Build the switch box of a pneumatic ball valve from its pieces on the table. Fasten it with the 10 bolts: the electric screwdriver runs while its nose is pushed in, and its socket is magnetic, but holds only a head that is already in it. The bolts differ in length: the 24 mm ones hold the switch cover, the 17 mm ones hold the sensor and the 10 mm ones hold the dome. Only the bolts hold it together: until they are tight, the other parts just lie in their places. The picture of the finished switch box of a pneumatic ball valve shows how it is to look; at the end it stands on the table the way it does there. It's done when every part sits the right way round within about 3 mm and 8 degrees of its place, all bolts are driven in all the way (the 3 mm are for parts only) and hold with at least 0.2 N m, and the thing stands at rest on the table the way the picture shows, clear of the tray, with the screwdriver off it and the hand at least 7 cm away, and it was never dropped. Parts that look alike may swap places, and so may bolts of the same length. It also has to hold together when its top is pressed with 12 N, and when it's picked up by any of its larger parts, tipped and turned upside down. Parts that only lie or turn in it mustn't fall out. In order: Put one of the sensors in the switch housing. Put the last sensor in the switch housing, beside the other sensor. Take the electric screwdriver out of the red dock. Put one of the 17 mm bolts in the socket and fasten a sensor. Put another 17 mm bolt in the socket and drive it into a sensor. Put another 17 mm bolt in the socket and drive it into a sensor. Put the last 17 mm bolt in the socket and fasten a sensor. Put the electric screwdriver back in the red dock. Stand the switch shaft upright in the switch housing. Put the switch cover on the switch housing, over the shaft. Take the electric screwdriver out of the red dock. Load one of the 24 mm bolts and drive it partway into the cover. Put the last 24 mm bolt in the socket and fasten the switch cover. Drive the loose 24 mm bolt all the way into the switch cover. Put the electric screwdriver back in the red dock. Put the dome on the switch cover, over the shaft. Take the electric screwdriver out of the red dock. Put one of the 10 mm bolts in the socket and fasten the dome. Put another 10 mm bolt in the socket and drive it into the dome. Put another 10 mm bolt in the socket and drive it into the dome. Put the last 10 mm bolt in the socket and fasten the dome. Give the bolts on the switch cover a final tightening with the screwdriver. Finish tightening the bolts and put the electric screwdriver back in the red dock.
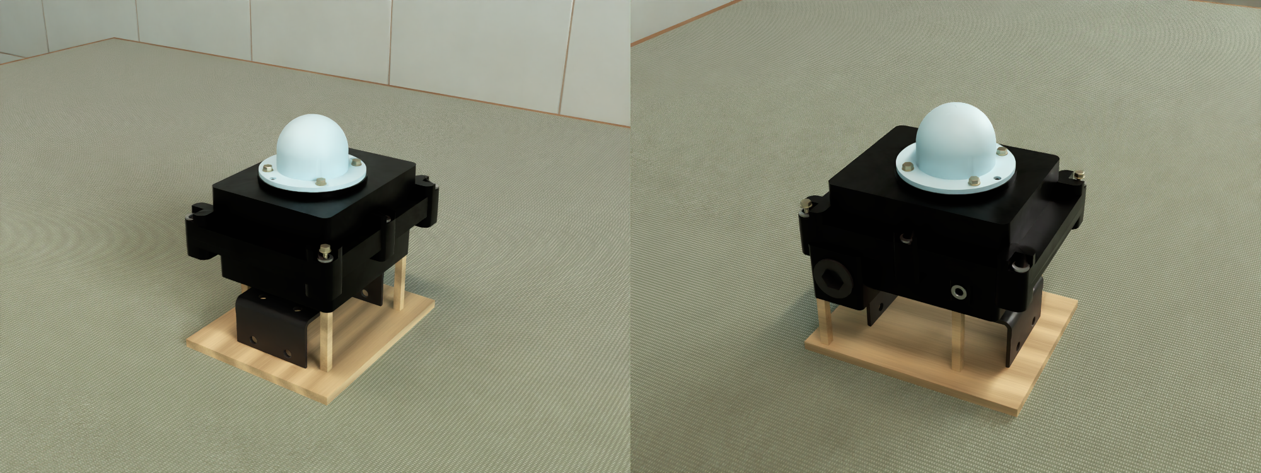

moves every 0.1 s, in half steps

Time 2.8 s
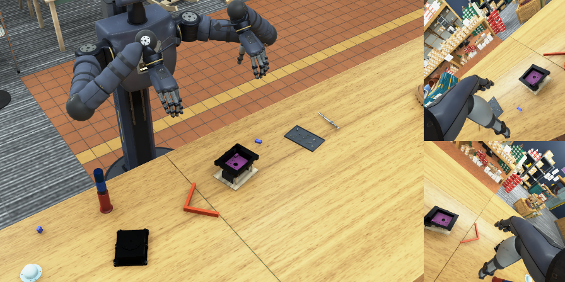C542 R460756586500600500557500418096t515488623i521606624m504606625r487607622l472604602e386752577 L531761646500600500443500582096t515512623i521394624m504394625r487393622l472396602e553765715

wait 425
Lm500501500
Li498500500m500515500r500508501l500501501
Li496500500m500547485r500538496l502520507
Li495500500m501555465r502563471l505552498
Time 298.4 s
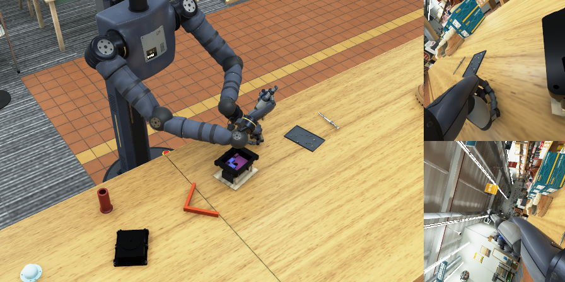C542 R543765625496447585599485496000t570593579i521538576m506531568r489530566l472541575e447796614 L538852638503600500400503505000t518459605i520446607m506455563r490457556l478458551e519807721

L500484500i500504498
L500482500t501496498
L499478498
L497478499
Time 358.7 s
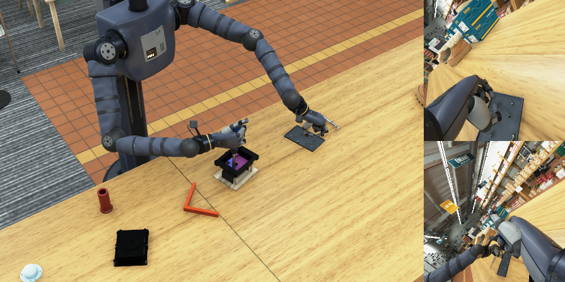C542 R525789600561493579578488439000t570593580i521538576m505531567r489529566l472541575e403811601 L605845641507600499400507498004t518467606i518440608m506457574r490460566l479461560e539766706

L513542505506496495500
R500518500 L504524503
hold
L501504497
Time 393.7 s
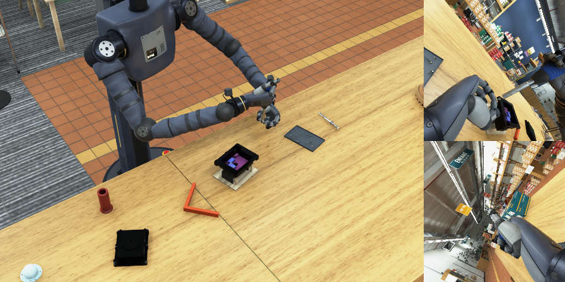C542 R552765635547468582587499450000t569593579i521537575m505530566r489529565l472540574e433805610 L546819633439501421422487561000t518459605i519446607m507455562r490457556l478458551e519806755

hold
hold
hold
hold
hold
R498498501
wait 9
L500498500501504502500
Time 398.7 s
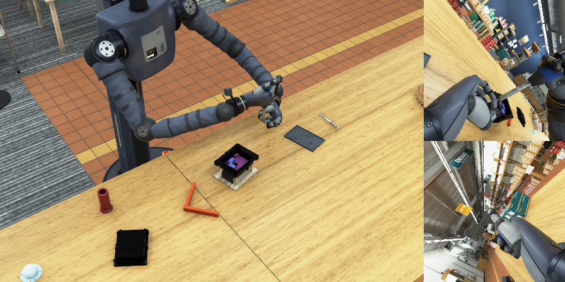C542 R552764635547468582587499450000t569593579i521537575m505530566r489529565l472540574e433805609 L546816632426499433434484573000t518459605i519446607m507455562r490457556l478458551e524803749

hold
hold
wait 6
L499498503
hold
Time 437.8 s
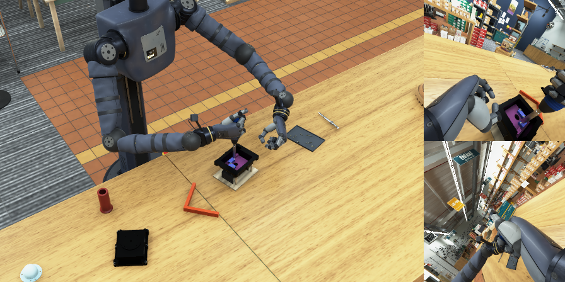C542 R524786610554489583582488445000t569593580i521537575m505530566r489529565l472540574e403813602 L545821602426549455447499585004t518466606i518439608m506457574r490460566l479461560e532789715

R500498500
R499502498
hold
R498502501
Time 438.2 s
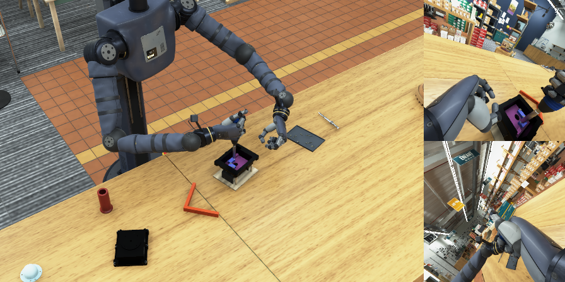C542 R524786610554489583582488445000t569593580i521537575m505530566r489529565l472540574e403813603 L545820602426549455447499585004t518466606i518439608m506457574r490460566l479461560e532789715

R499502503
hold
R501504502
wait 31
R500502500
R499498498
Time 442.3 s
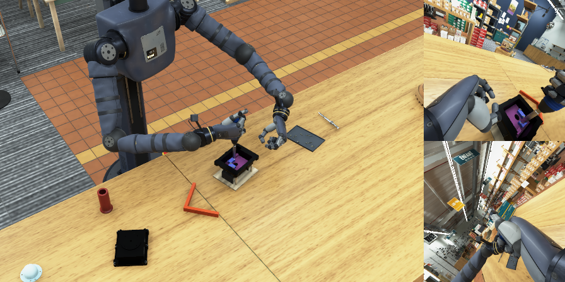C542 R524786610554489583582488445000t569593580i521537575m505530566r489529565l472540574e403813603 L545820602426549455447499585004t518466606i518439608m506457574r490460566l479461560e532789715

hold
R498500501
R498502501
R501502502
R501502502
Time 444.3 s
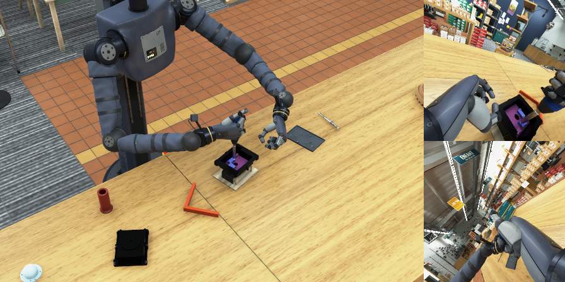C542 R524787611554490583583487445000t569593580i521537575m505530566r489529565l472540574e403813603 L545820602426549455447499585004t518466606i518439608m506457574r490460566l479461560e532789715

hold
hold
hold
hold
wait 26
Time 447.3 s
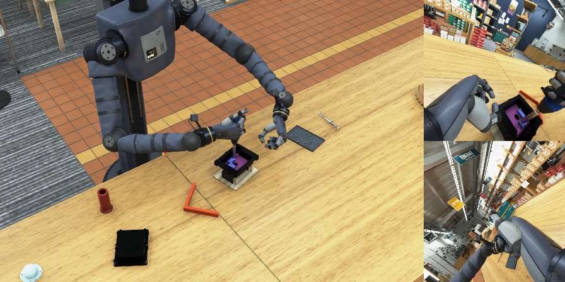C542 R524787611554490583583487445000t569593580i521537575m505530566r489529565l472540574e403813603 L545820602426549455447499585004t518466606i518439608m506457574r490460566l479461560e532789715

hold
R500504500
R501510502
R501516502
R501516502
R504516503
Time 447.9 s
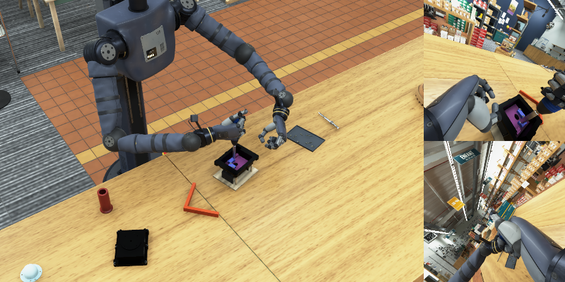C542 R524788611554490583582487445000t569593580i521537575m505530566r489529565l472540574e403813604 L544820602426549455447499585004t518466606i518439608m506457574r490460566l479461560e532789715

R504516503
R503518501
hold
hold
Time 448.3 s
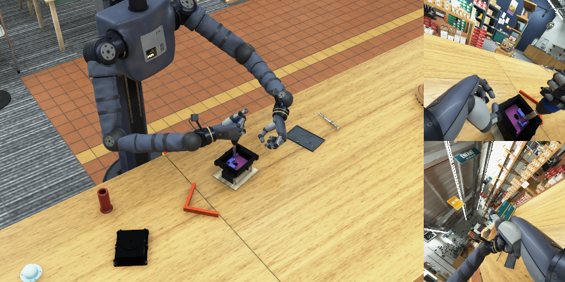C542 R524788612554492584582486445000t569593579i521537575m505530566r489528565l472540574e403813603 L544820602426549455447499585004t518466606i518439608m506457574r490460566l479461560e532789715

hold
hold
hold
hold
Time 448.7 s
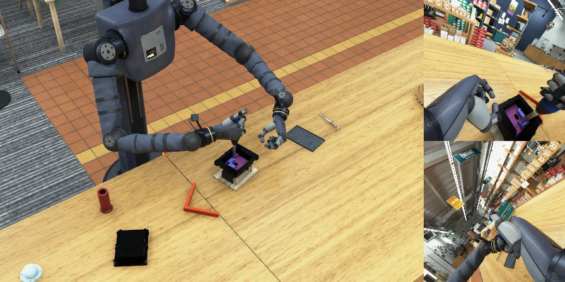C542 R524788612554492584583486445000t569593579i521537575m505530566r489528565l472540574e403813603 L544820602426549455447499585004t518466606i518439608m506457574r490460566l479461560e532789715

Re512526543
hold
L510504506503500496500
L522510518504502489500
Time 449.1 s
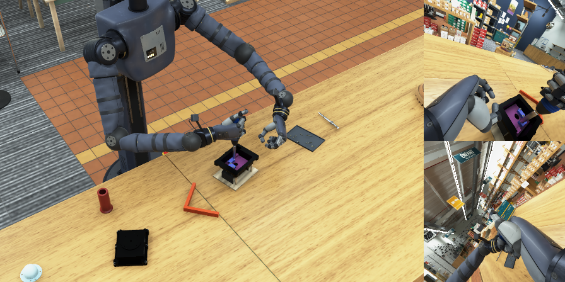C542 R524788612554492584583486445000t569593579i521537575m505530566r489528565l472540574e404815607 L545821603426550455447499585004t518466606i518439608m506457574r490460566l479461560e533789716

L535510532505506482500
L546508545507508477500e522478527
R500516500 L549508552509508472500
L549510552510508469500
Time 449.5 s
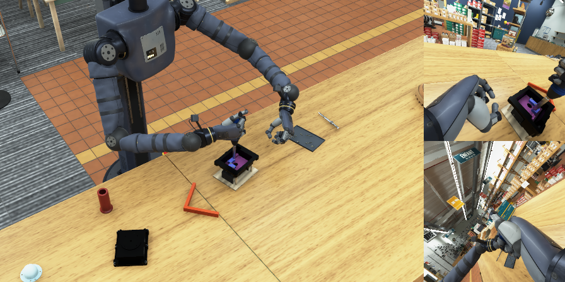C542 R524789612554492584583486445000t569593579i521537575m505530566r489528565l472540574e404816607 L554823612434564461452503587004t518466606i518439608m506457574r490460566l479461560e536785721

L546510547511510466500
L546514545511510466500
R502516499 L544516546510510469500
L539518546510510469500
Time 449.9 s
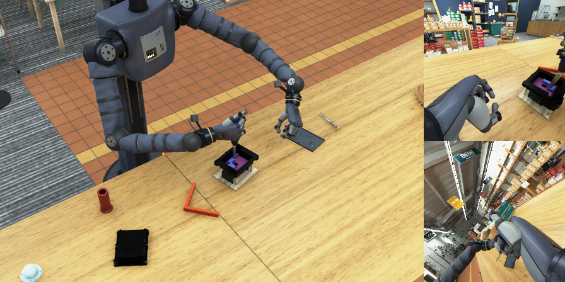C542 R524789612554492584582486445000t569593579i521537575m505530566r489528565l472540574e404816607 L564826623450581471459508591004t518466606i518439608m506457574r490460566l479461560e539782727

R502516499 L538518544511510466500
L538520544511510466500
L539524546510508469500e507486530
L538530548510508469500
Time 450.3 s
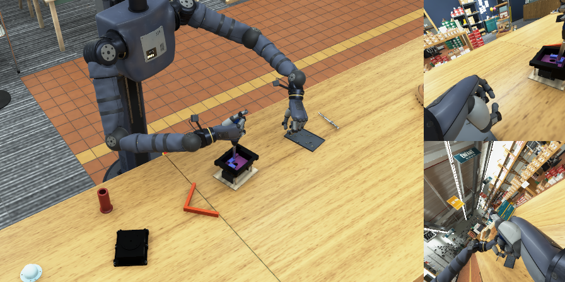C542 R524789612554492584583486445000t569593579i521537575m505530566r489528565l472540574e404816607 L573831634470593480468510594004t518466606i518439608m506457574r490460566l479461560e541779734

R502516499 L537534546509510467500
L536542543510510469500
L536548538510508471500
L532554536509508472500
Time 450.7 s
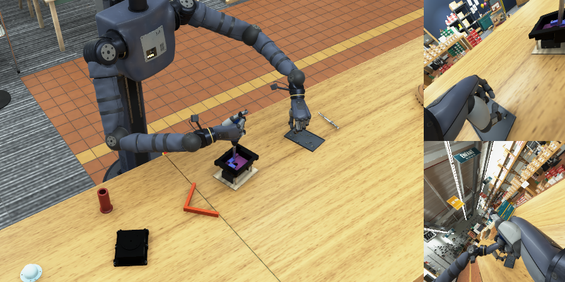C542 R524789612554492584582486445000t569593579i521537575m505530566r489528565l472540574e404816607 L582839644492599489477509597004t518466606i518439608m506457574r490460566l479461560e541779739

L523552525506506480500
L512544512502502490500
L505526502
R500516500 L502512499502500499500
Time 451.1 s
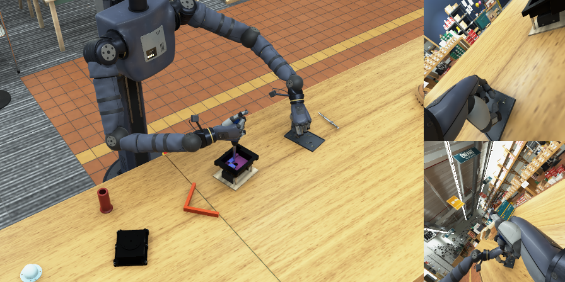C542 R524789612554492584582487445000t569593579i521537575m505530566r489528564l472540574e404816607 L585848648502600491481509598004t518466606i518439608m506457574r490460566l479461560e539783739

R500516500
hold
hold
R502516499
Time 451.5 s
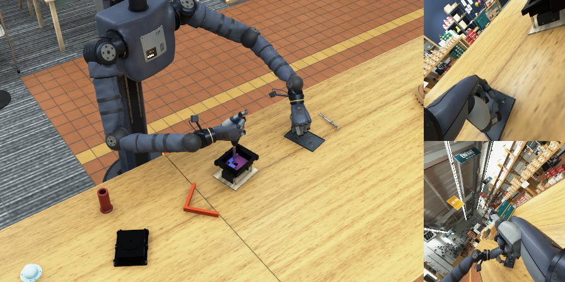C542 R524789612554492584582486445000t569593580i521537575m505530566r489528564l472540574e404816608 L585849648502600492481508598004t518466606i518439608m506457574r490460566l479461560e539782739

hold
hold
R502518499
hold
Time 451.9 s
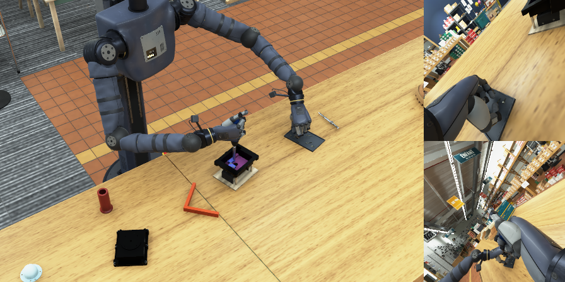C542 R524790612554492584582486445000t569593580i521537575m505530566r489528564l472540574e405816608 L585848648502600492481508598004t518466606i518439608m506457574r490460566l479461560e539782739

hold
Rr500501495
hold
hold
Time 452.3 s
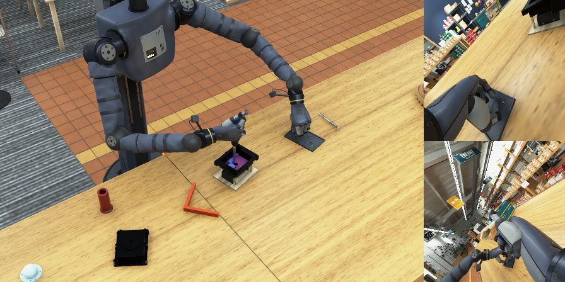C542 R524790612554492584583486445000t569593579i521537575m505529565r489528564l472540574e405816608 L585848648502600492481509598004t518466606i518439608m506457574r490460566l479461560e539782739

Ri500500495m500502494r500502495l500500497
hold
hold
R499516498
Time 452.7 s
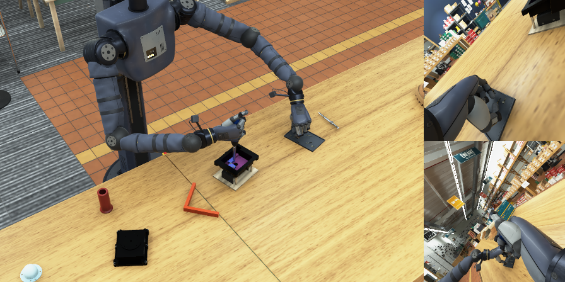C542 R524790612554492584583486445000t569593579i521537575m505529565r489528564l472540574e405816608 L585848648502600492481509598004t518466606i518439608m506457574r490460566l479461560e539782739

R497512495
R497506493
R497490493
R497476495
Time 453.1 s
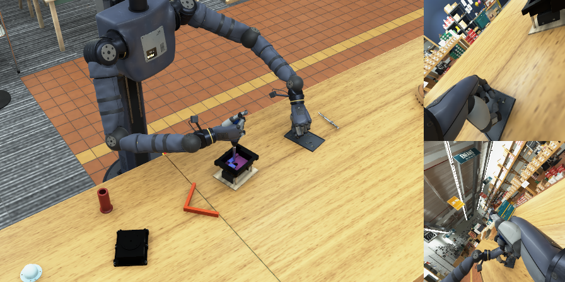C542 R524788611554491584583487445000t569593579i521537575m505529565r489528564l472540574e404816607 L585849648502600492481508598004t518466606i518439608m506457574r490460566l479461560e539782739

R498474496
R499474498
hold
R501496502
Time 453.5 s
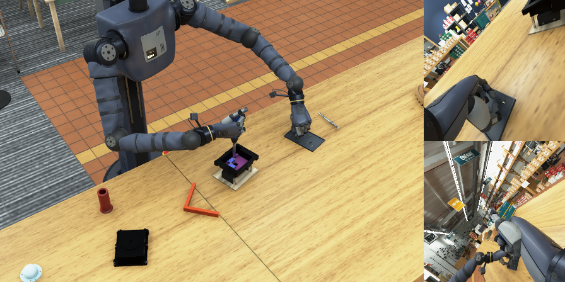C542 R524785610554489583582488445000t569593580i521537575m505529565r489528564l472540574e404815606 L585849648502600492481508598004t518466606i518439608m506457574r490460566l479461560e539782739

hold
hold
hold
R498498501
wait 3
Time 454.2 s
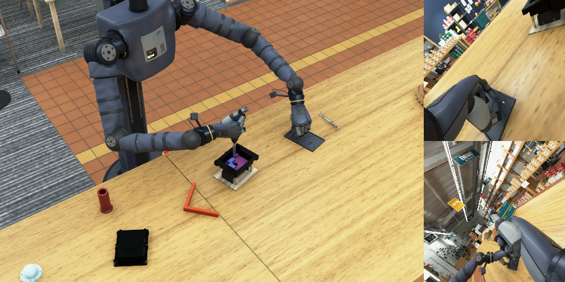C542 R524785611554489583582488445000t569593580i521537575m505529565r489528564l472540574e404815606 L585849648502600492481508598004t518466606i518439608m506457574r490460566l479461560e539782739

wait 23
L495504498
L491510495497502499500
L491514495
L496516497500502500500
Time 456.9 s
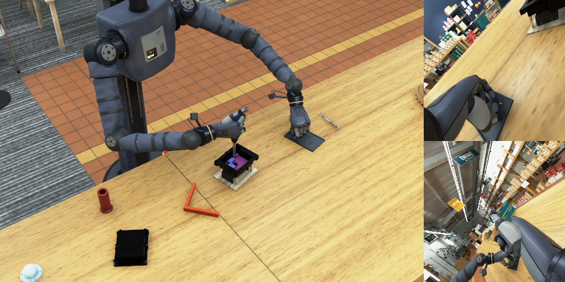C542 R524785611554489583582488445000t569593580i521537575m505529565r489528564l472540574e404815606 L584851647502600491482509598004t518466606i518439608m506457574r490460566l479461560e539784739

L497512499
hold
Lt500500501i500502500
L501504502i500501500
Lt501498500i501503499m500500498r500500499l500500499
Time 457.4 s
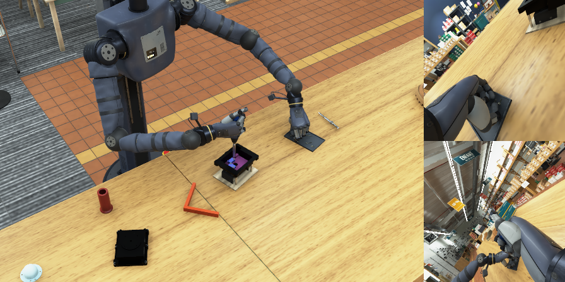C542 R524784611554489583582488445000t569593580i521537575m505529565r489528564l472540574e404815606 L584852647502600491482509598002t517466605i518440608m506457574r490460566l479461560e538784738

Lt501495499i501505498m500500497r500500497l500500497
Lm500500497l501500497
Lm500500497r500500497
L500498500t500498500i500502499m500500497r500500497l501499498
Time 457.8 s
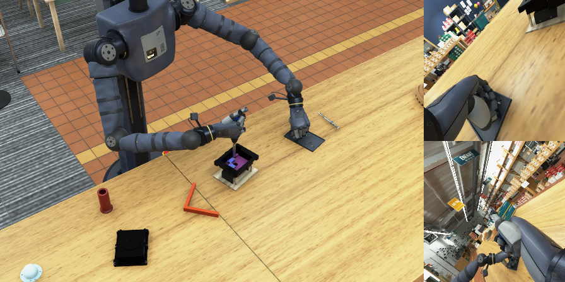C542 R524785611554489583582488445000t569593580i521537575m505529565r489528564l472540574e404815606 L584852647502600491482509598000t518461604i519445606m506457571r490460563l479461557e538784738

Lt500498500i500502499m500500497l500500498
Lm500500497r500500497l500500498
Lt500498500i501502500m500500497r500500497l500500498
Lt500498499m500500497l500499498
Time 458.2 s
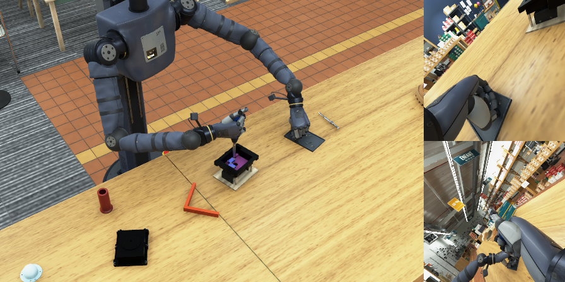C542 R524785611554489583582488445000t569593580i521537575m505529565r489528564l472540574e404815606 L584852647502600491482509598000t518460605i519446606m506457567r491460559l479460554e538784738

Lt500500501i500500501m500500497r499499498l500499498
L499500503t499501501m500499500r499498499l500499499
L499502503m500499502r500499501l500500501
L499502503500498500500t500498500i500502500m500500503r500500502l500500502
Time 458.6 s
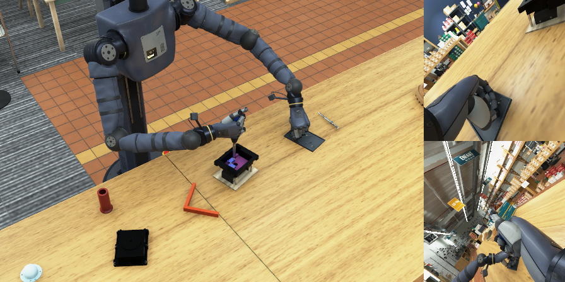C542 R524784611554489583582488445000t569593580i521537575m505529565r489528564l472540574e404815606 L584852647502600491482509598000t518460605i519446607m506456565r490458558l479459553e538784738

L501502502t500498499i500502499
hold
Li500503499
Lt500498499m500499499r500499499l500500499
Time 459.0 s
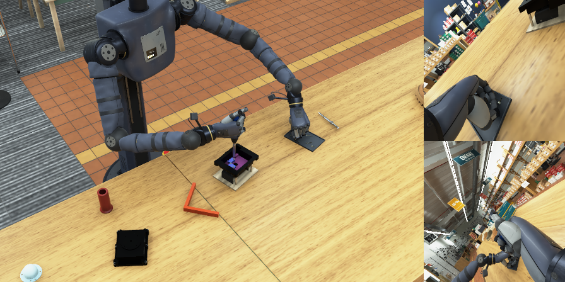C542 R524784611554489583582488445000t569593580i521537575m505529565r489528564l472540574e404815606 L584852647502600491482509598000t518459605i519446607m506456567r490459560l478459554e538784738

Lt500497499i501504499m500499498r500499498l500499498
Lm500500497
Li501504498m500500497r500499498l500499498
L498500501t500496498r500499498
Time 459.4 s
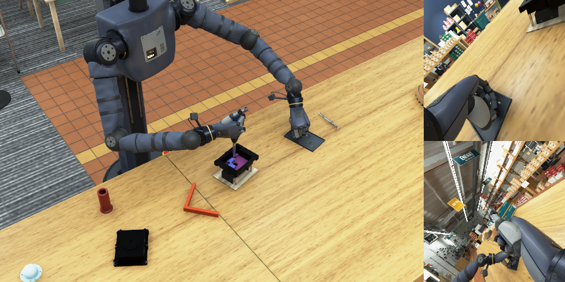C542 R524784611554489583582488445000t569593580i521537575m505529565r489528564l472540574e404815606 L584852647502600491482509598000t518459605i519446607m506456564r490458558l478458552e538784738

L498494501m500499499
L500486500m500499499
L500480500
L498478501
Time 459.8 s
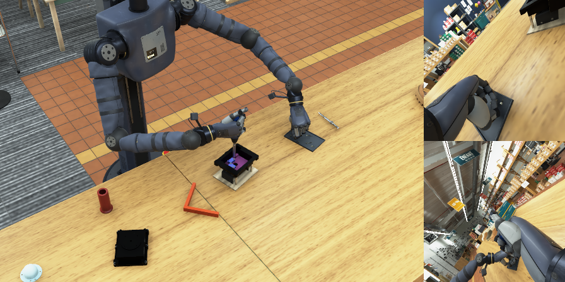C542 R524785611554489583582488445000t569593580i521537575m505529565r489528564l472540574e404815606 L584850647502600491482509598000t518459605i519446607m506455563r490457556l478458551e539783739

L499476503
L501480502
hold
hold
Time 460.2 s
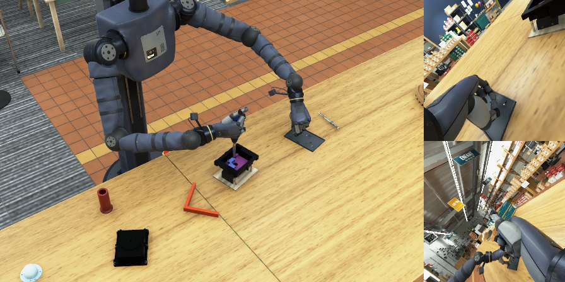C542 R524784611554489583582488445000t569593580i521537575m505529565r489528564l472540574e404815606 L584846648502600491482509598000t518459605i519446607m506455563r490457556l478458551e540782741

hold
hold
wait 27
L501498502502504499500
L503498505503512501500
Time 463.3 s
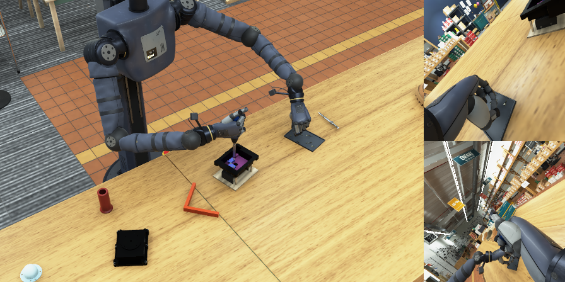C542 R524784611554489583582488445000t569593580i521537575m505529565r489528564l472540574e404815606 L584846648502600492484508598000t518459605i519446607m506455563r490457556l478458551e540782740

L505496511503520501500
L506496513504526500500
L507498514506528499500t501496499
L507502514504528500500
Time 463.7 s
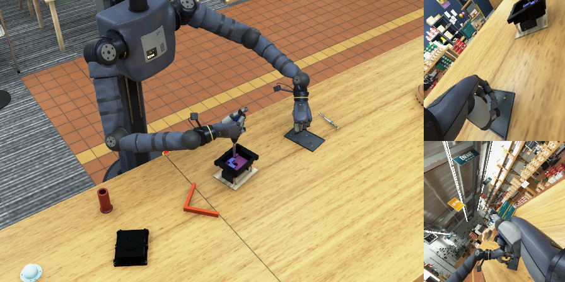C542 R524785611554489583582488445000t569593580i521537575m505529565r489528564l472540574e404815606 L586846651500600495503505600000t518459605i519446607m506455563r490457556l478458551e540781736

L504512509503520501500
L501526502
L500522500
L500510500t501497498
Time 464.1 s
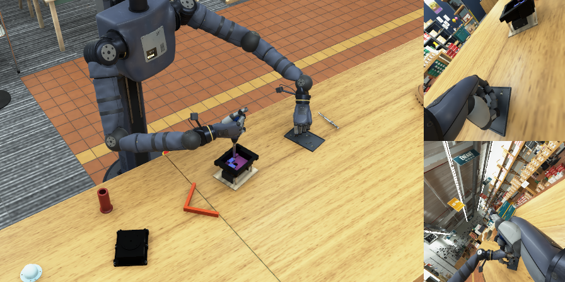C542 R524785610554489583582488445000t569593580i521537575m505529565r489528564l472540574e404815606 L586850651499600496510504599000t518459606i519446607m506455563r490457556l478458551e539783732

hold
hold
hold
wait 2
L498498501
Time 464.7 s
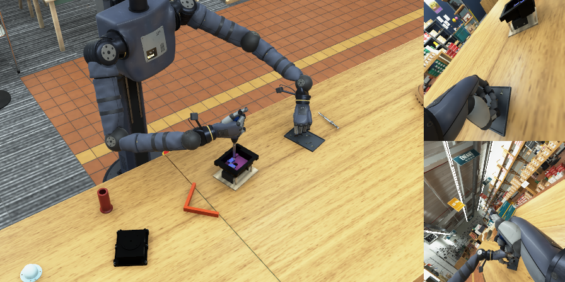C542 R524785611554489583582488445000t569593580i521537575m505529565r489528564l472540574e404815606 L586850651500600496509504599000t518459606i519446607m506455563r490457556l478458551e539783732

hold
hold
L500500500
L500506500
L500512500i500503498
